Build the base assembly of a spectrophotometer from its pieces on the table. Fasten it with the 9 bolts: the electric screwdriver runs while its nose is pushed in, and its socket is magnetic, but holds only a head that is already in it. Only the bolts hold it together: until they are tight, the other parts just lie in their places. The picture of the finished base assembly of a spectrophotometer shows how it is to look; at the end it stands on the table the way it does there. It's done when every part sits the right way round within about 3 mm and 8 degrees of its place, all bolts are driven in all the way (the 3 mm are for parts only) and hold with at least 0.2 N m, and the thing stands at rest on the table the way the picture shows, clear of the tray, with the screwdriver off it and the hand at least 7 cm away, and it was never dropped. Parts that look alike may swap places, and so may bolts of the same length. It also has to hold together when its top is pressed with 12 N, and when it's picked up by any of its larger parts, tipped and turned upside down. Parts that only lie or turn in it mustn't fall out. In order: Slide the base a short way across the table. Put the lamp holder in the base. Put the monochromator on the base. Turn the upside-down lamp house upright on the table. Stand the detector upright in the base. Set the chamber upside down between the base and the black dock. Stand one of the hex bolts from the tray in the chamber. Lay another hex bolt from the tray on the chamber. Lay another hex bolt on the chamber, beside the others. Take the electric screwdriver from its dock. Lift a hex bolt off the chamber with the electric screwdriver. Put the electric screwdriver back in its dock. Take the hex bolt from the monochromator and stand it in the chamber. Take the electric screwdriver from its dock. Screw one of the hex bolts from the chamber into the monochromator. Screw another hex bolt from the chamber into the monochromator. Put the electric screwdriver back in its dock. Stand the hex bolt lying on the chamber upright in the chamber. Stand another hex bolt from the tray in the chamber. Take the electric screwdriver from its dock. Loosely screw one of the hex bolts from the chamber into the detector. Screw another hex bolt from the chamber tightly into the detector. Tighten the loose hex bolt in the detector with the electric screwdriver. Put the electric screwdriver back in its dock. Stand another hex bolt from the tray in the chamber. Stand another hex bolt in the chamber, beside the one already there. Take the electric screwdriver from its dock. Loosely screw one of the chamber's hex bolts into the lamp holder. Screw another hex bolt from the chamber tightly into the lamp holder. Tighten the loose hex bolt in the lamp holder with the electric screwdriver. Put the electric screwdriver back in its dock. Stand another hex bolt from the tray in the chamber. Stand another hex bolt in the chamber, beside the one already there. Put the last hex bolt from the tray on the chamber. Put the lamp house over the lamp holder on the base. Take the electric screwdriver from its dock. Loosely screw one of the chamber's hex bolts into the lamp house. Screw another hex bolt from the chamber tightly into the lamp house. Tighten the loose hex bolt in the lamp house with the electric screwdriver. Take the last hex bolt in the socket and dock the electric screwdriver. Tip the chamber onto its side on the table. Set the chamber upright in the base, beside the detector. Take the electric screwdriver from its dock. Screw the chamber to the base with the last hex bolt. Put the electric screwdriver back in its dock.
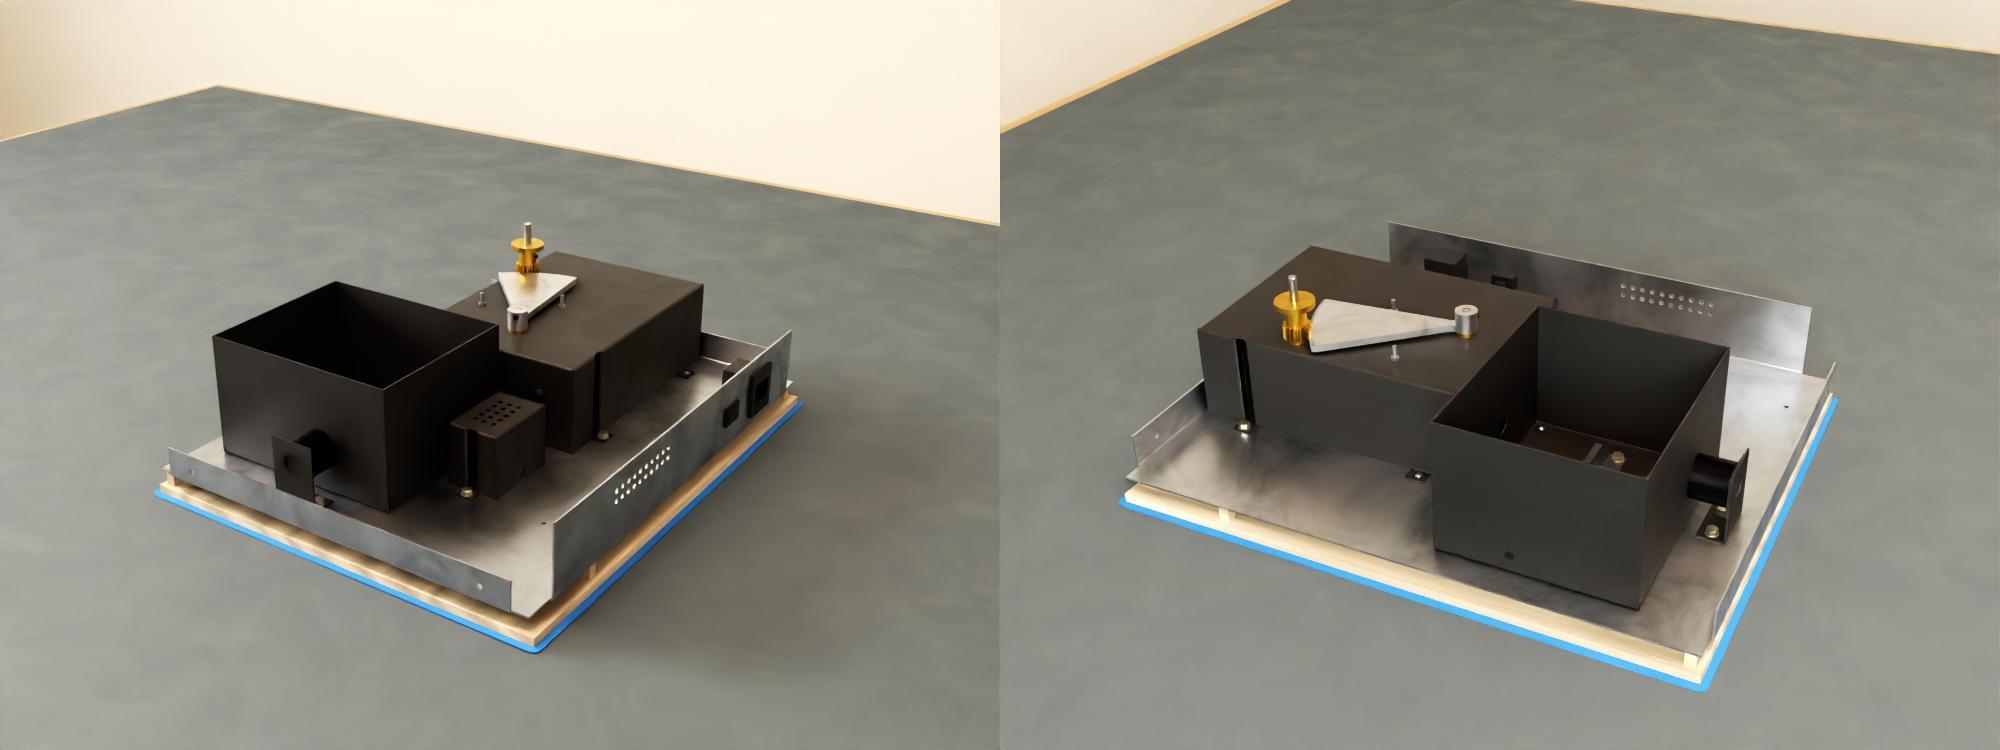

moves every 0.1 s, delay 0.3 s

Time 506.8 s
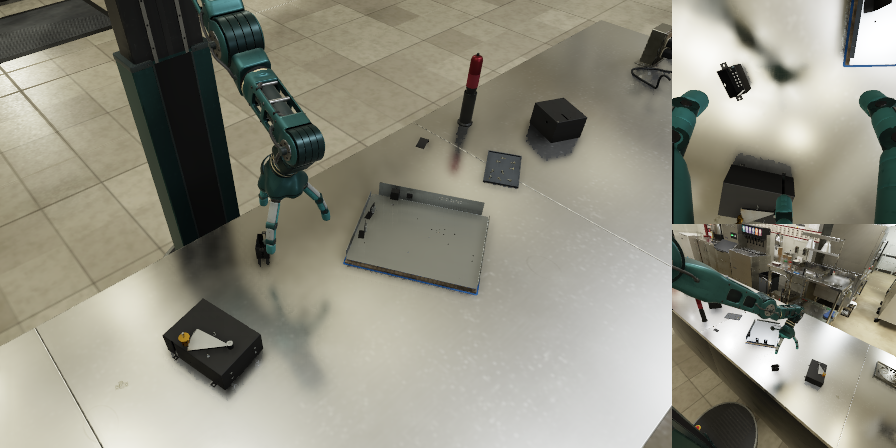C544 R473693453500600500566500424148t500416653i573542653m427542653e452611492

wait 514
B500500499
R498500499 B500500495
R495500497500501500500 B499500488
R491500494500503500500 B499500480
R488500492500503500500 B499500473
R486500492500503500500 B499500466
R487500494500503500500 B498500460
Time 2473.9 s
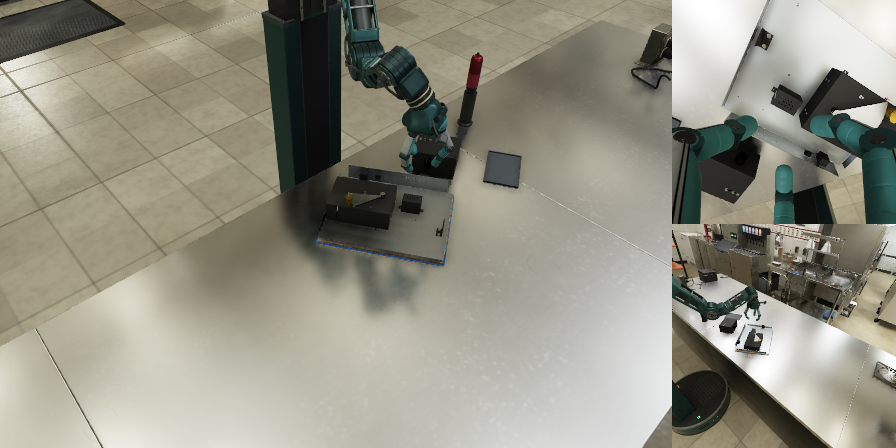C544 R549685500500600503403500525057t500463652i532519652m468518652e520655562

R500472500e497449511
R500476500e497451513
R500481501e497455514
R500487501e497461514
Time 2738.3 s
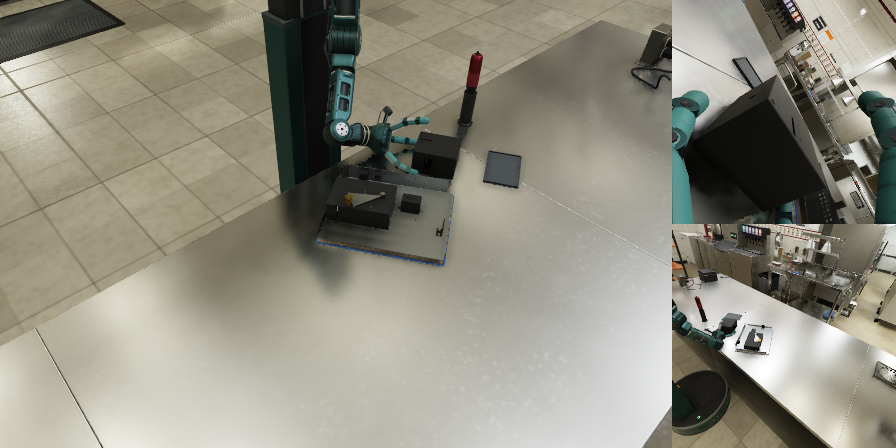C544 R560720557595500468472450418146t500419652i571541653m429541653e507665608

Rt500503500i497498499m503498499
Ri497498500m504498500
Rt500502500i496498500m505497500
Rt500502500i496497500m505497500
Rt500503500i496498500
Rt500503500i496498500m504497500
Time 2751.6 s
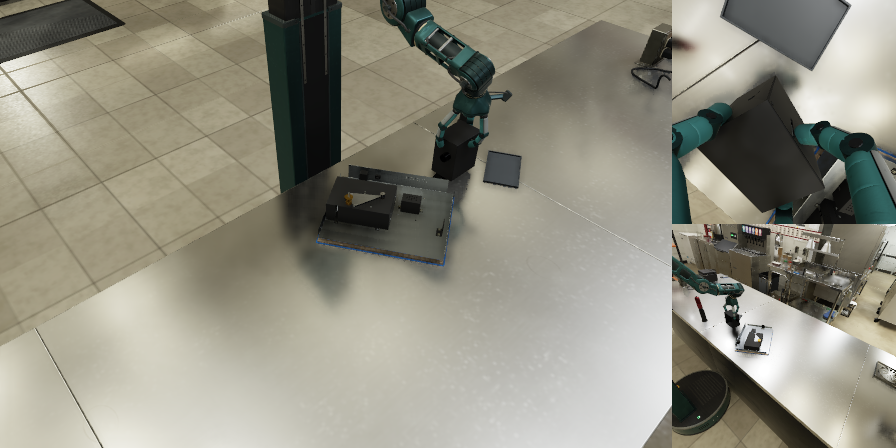C544 R586704541501600500467500406082t500438652i517510652m442534652e541626575

Ri469491482m545482493
Rt500530497i469491482m545482493
Ri469491482m544482493
Ri469491482m544482493
Ri469491482m545482493
Ri469491482m545482493
Ri469491482m545482493
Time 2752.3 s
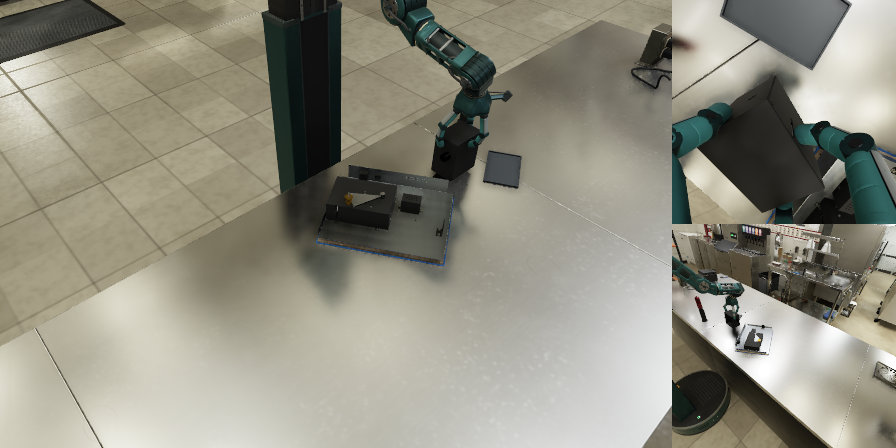C544 R586703541500600500467500406082t500438652i517510652m442534652e542626574

Ri469491482m545482493
Ri469491482m545482493
Ri469491482m545482493
Ri469491482m545482493
Ri469491482m545482493
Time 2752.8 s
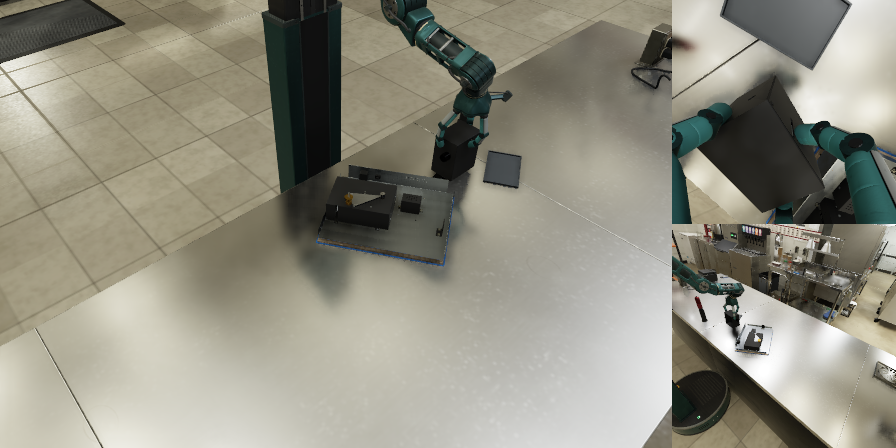C544 R586703541500600500467500406082t500438652i517510652m442534652e542626574

Ri469492482m545482493
Ri469492482m545482493
Ri469492482m545482493
Ri469492482m545483493
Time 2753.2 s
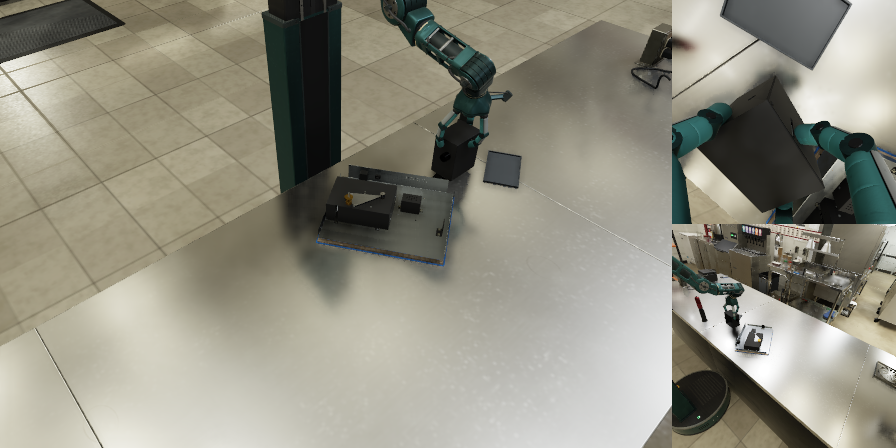C544 R586703541500600500467500406082t500438652i517510652m442534652e542626574

Ri468492482m544483493
Ri468492482m545483493
Rt500529497i469492482m545482493
Ri469492482m545482493
Ri469492482m545483493
Ri469492482m545482492
Ri469492482m545482492
Ri469492482m545483493
Ri469492482m544484493
Ri469492482m544483493
Ri469492482m544483493
Ri469492482m545483493
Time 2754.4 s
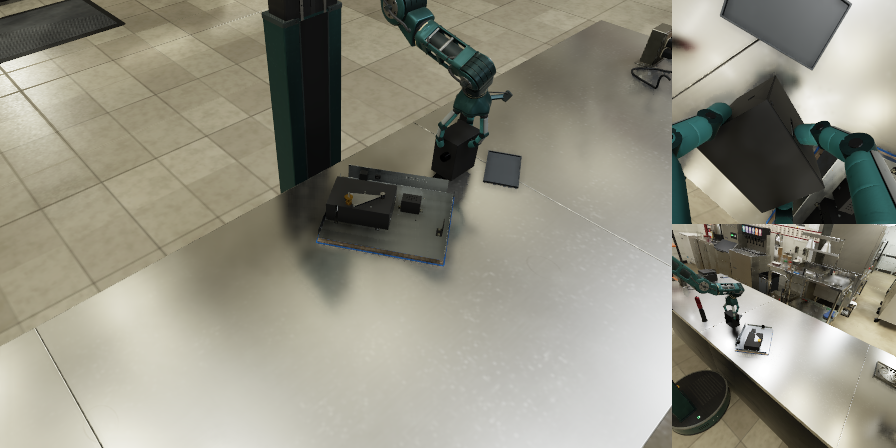C544 R586703541500600500467500406082t500438652i517510652m442534652e542626574

Ri469492482m545483493
Ri469492482m544483493
Ri469492482m544483493
Ri469492482m544483493
Ri469492483m545483493
Ri469492483m545483493
Ri469492482m545484493
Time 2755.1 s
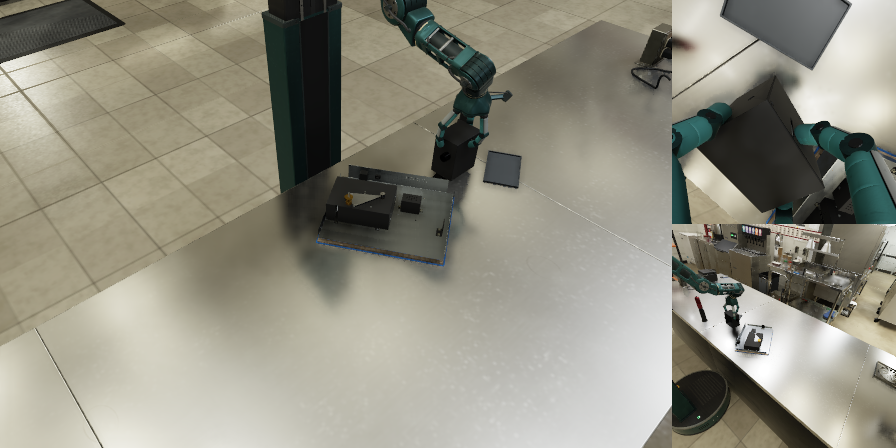C544 R586703541500600500467500406082t500438652i517510652m442534652e542626574

Ri469492482m544484493
Ri469492482m544484493
Ri469492483m545484493
Ri469492482m545483492
Ri469492482m545484492
Ri469492482m545484493
Ri469492482m544484493
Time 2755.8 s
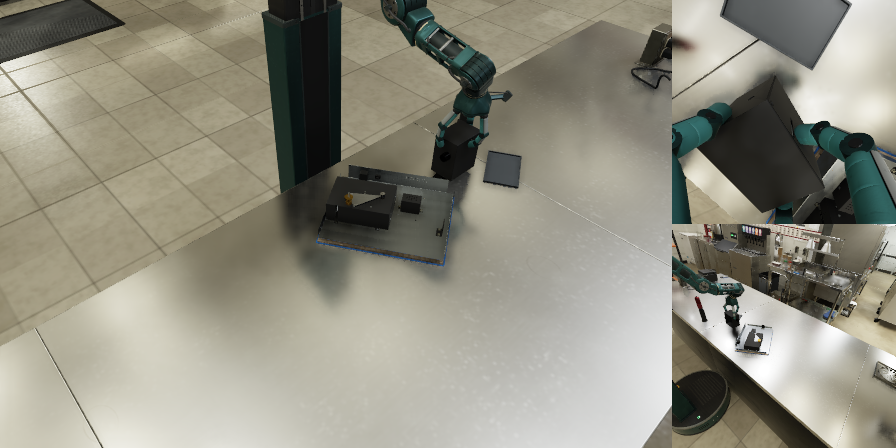C544 R586703541500600500467500406082t500438652i517510652m442534652e542626574

Ri469492482m544484493
Ri469492482m545484493
Ri469492482m545484493
Ri469492482m545484493
Ri469492482m544484493
Ri469492482m544484493
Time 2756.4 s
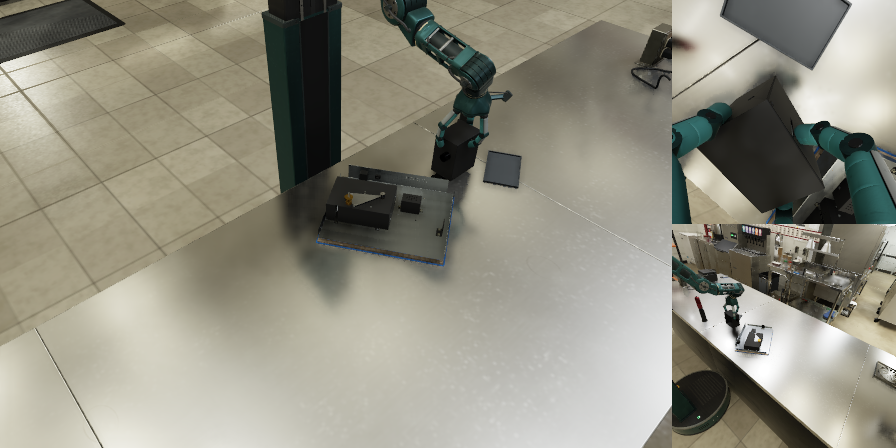C544 R586703541500600500467500406082t500438652i517510652m442534652e542626574

Ri469492482m545484493
Ri469492482m545484493
Ri469492482m545484493
Ri469492482m545484493
Ri469492482m545484493
Ri469492482m545484493
Ri469492482m545484493
Ri469492482m545484493
Ri469492482m545484493
Ri469492482m545484493
Ri469492482m545484493
Ri469492482m545484493
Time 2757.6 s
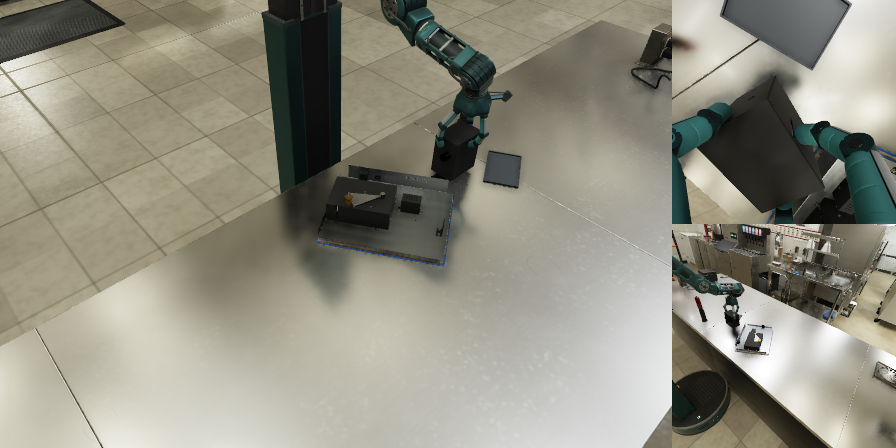C544 R586703541500600500467500406082t500438652i517510652m442534652e542626574

Ri469492482m545484493
Ri469492482m545484493
Ri469492482m545484493
Ri469492482m545484493
Ri469492482m545484493
Ri469492482m545484493
Ri469492482m545484493
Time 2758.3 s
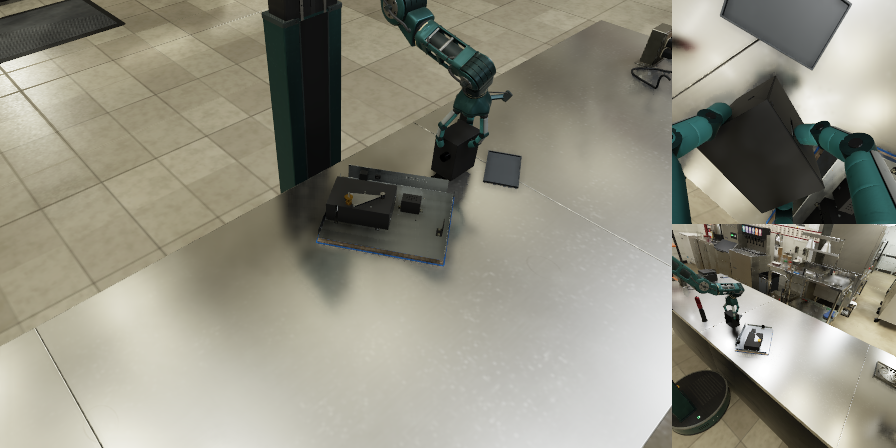C544 R586703541500600500467500406082t500438652i517510652m442534652e542626574

Ri469492482m545484493
Ri469492482m545484493
Ri469492482m545484493
Ri469492482m545484493
Ri469492482m545484493
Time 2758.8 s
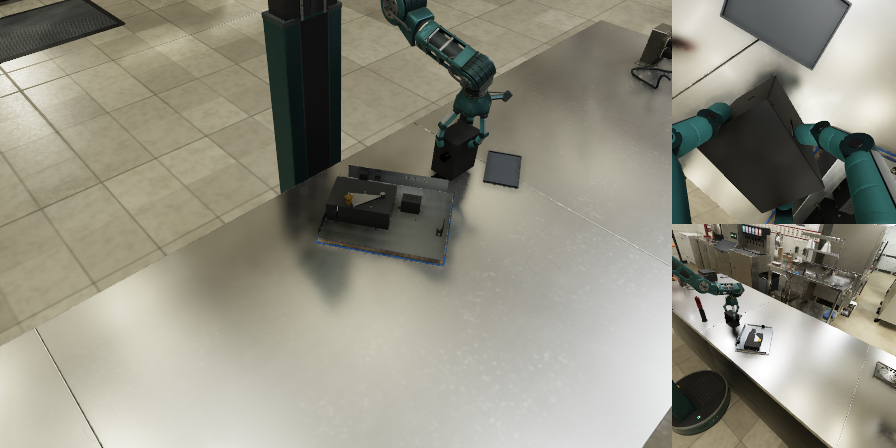C544 R586703541500600500467500406082t500438652i517510652m442534652e542626574

Ri469492482m545484493
Ri469492482m545484493
R500500500i469492482m545484493
R501503500499500500500i469492482m545484493
R502505500i469492482m545484493
R501504501i469492482m545484493
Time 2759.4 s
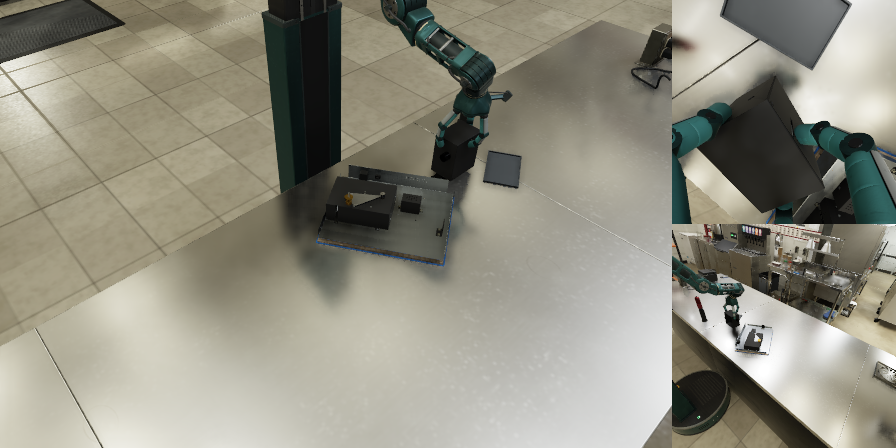C544 R586704541500600500467500406082t500438652i517510652m442534652e542626574

R500503500i469492482m545484493
R500503501i469492483m545484493
R500502500i469492483m545484493
Ri469492482m545484493
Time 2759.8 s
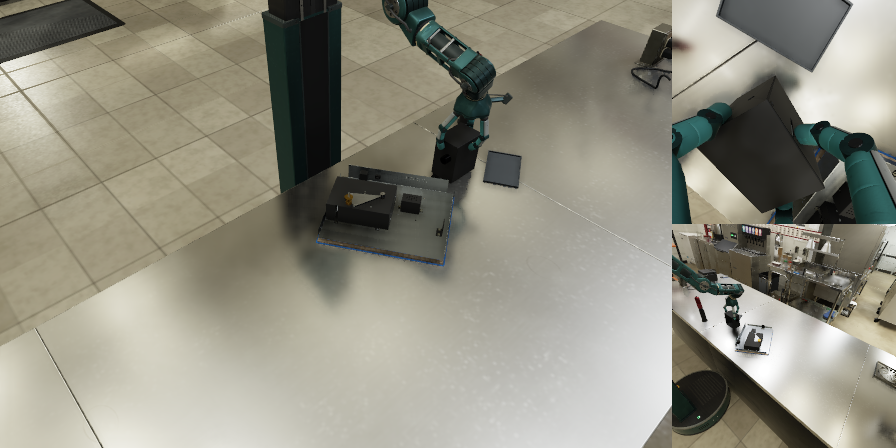C544 R587706541500600499467499406082t500438652i517510652m442534652e542625574

Ri469492482m545484493
R500499500i469492482m545484493
Ri469492483m545484493
R500500500t500523499i475490487m535484497
Rt500509500i490497496m514495501
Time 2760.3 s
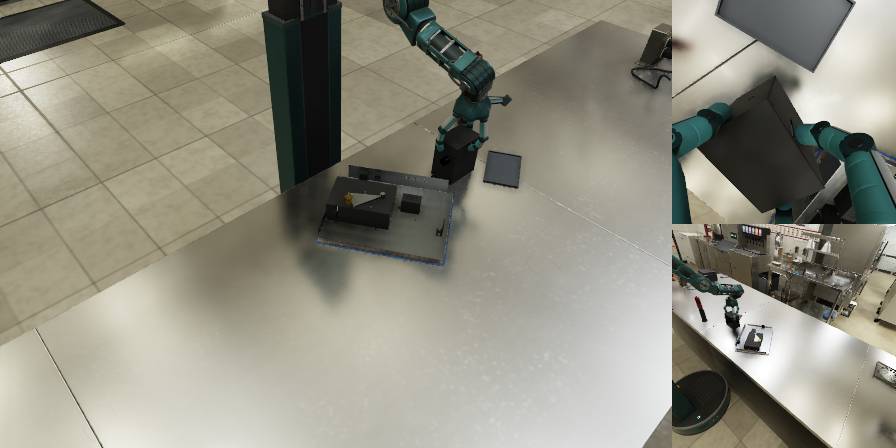C544 R587707541500600499467499406082t500438652i517510652m442534652e543625574

Rt500499500i501500500m499500500
Rt500499500
Rt500499500i501501500m499501500
Rt500498500i502501499m499501500
Rt500496500i505503499m497502500
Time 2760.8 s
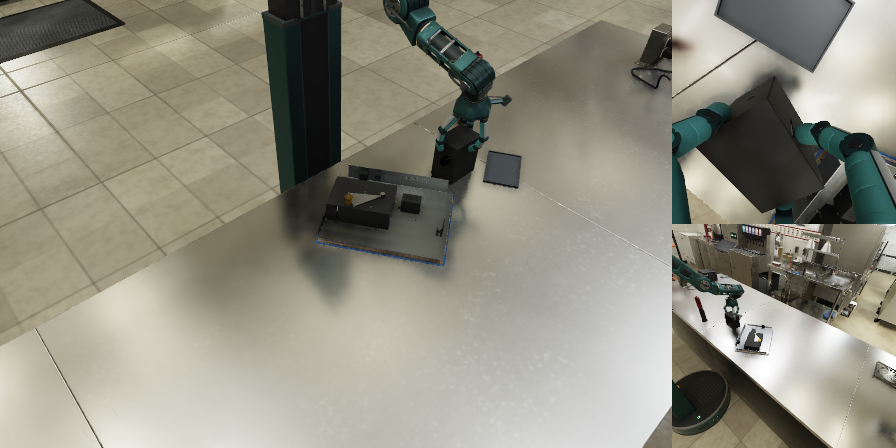C544 R587707541500600499467499406087t500436652i518511652m440535652e543625573

Rt500491500i516509500m491505500
Rt500489500i524514500m488507500
Ri526515501m492505501
Rt500499500i523513500m498501500
Rt500503501i519511500m503498501
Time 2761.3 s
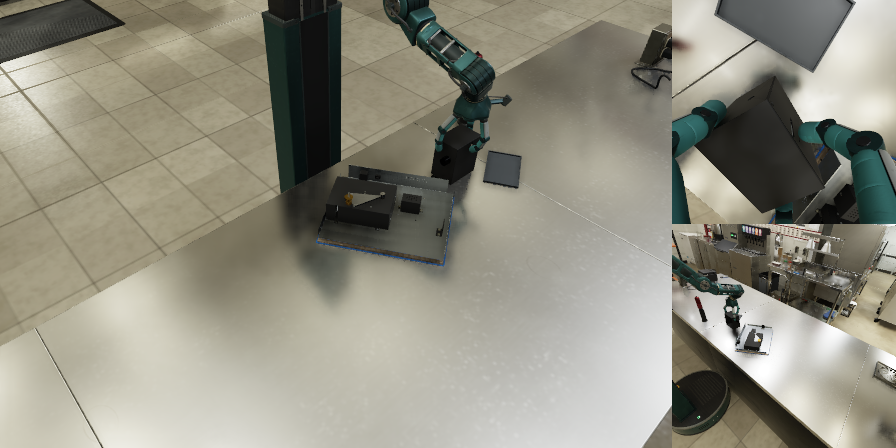C544 R587707541500600499467499406103t500429652i527516652m434538652e543625573

Rt500505501i513508500m504498501
Rt500505500m504498500
Rt500501500i507504500m501500500
Rt500493500i509505500m496502500
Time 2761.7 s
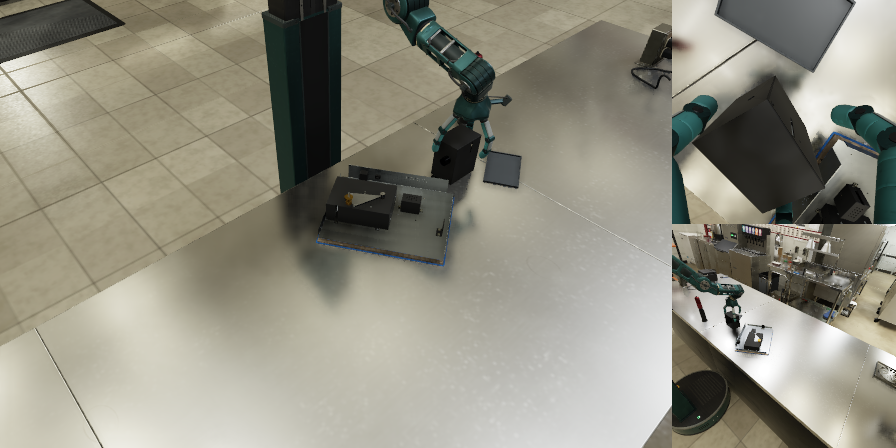C544 R587707541500600499467499406129t500426652i555532653m430541652e543625573

hold
Rt500495500m498501500
Rm502499500
Rm503498500
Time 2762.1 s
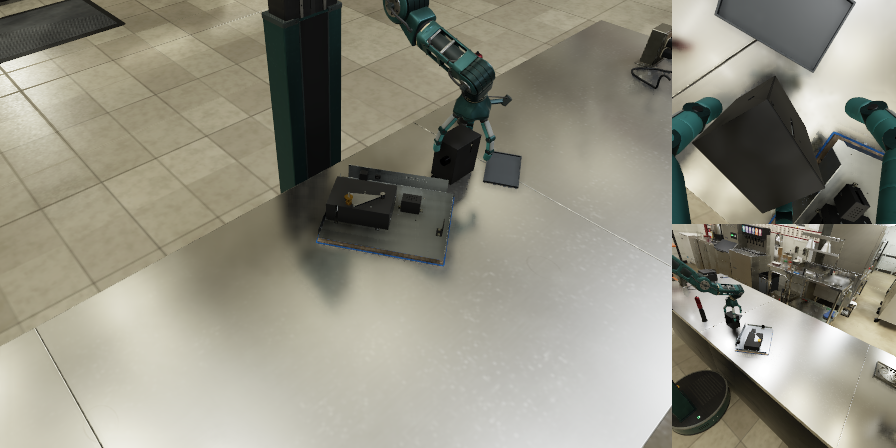C544 R587707541500600499467499406138t500424653i565538653m429541653e543625573

Rm503498500
hold
hold
hold
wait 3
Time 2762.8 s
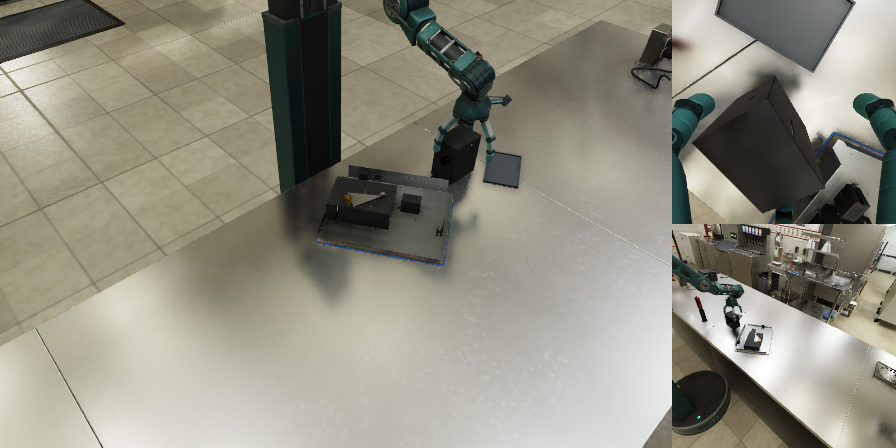C544 R587707541500600499467499406140t500422653i568539653m432539653e543625573

hold
hold
hold
hold
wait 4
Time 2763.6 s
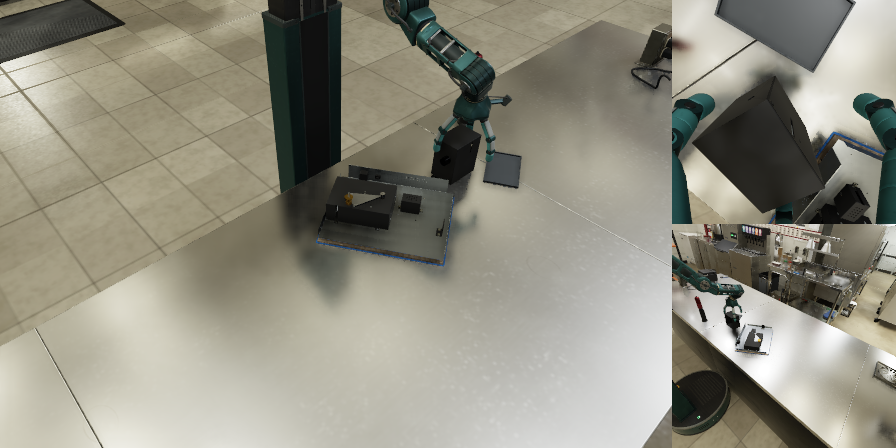C544 R587707541500600499467499406140t500422653i568539653m432539653e543625573

hold
hold
hold
hold
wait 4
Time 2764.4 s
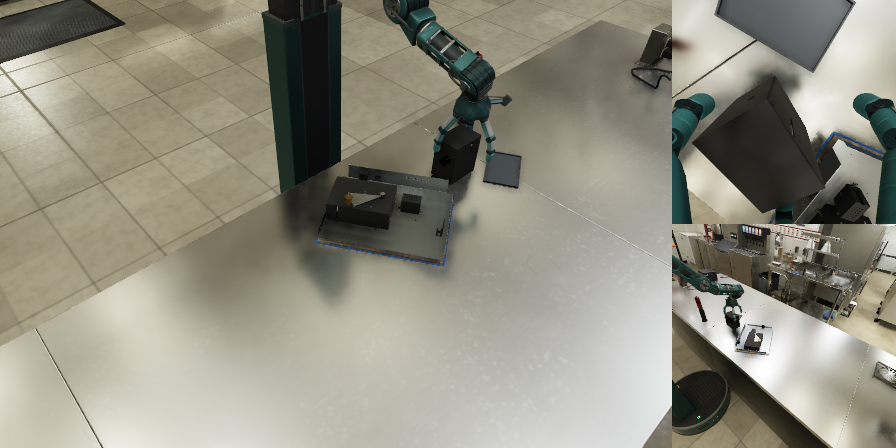C544 R587707541500600499467499406140t500422653i568539653m432539653e543625573

hold
hold
hold
hold
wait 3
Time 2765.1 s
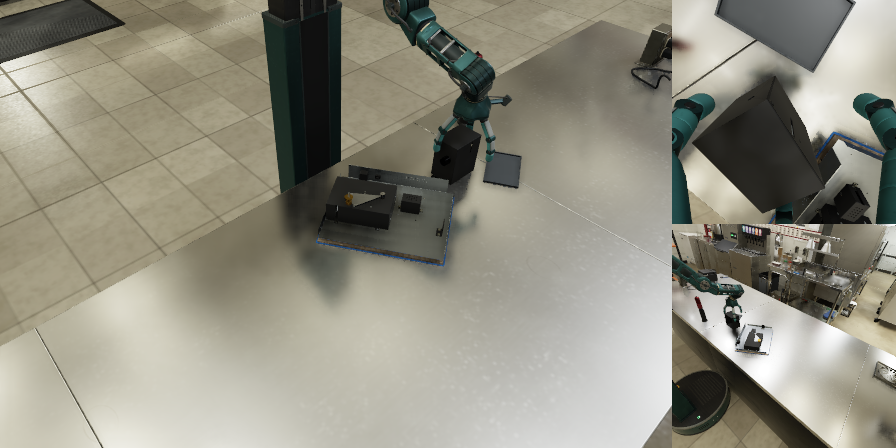C544 R587707541500600499467499406140t500422653i568539653m432539653e543625573

hold
hold
hold
hold
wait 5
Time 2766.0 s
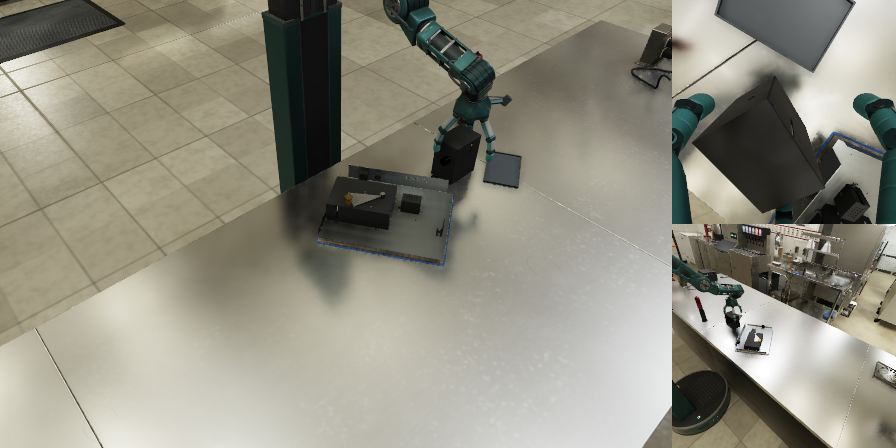C544 R587707541500600499467499406140t500422653i568539653m432539653e543625573

hold
hold
hold
hold
